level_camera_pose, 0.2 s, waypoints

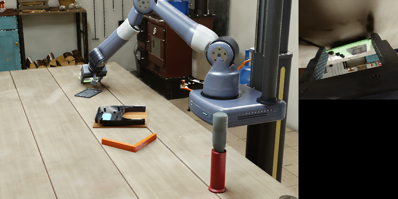R -284 584 2156, -28 65 70, -93 0 -37, 74. Base. Camera 604, 0 30 95, 100 1 0
R429646789472565570407500463074 B500500500

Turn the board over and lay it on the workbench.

R429644789472566570407500463069
